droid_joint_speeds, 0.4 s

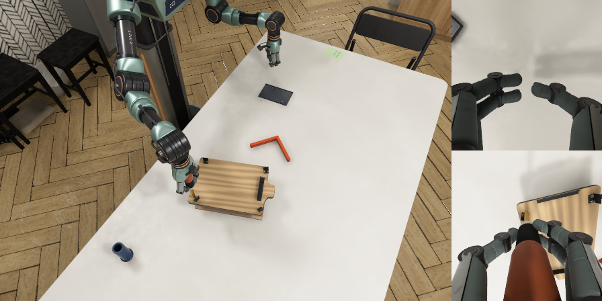R joints 37 44 57 36 -101 -122, 520 -590 201, 0 3 -100, -17 99 3, 18, tips 0 -18 145, 12 16 146, -12 18 146. L joints 1 3 100 3 -101 -40, 423 254 45, 0 1 -100, -76 66 1, 11, tips 0 14 130, 12 -14 131, -12 -14 131. Torso joints 780. Base. Camera 905 -901 1088, -32 45 -83, 86 52 -5

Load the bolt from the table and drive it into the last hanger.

[-0.01, 0.01, 0.03, 0.01, -0.02, 0.01, 0.97, 0.000, 0.000, 0.000, 0.000, 0.000, 0.000, 0.000, 0.000, 0.000, 0.00, 0.00, 0.00, 0.00, 0.00, 0.00, 0.92, 0.000, 0.000, 0.000, 0.000, 0.000, 0.000, 0.000, 0.000, 0.000, 0.000, 0.000, 0.000, 0.000]
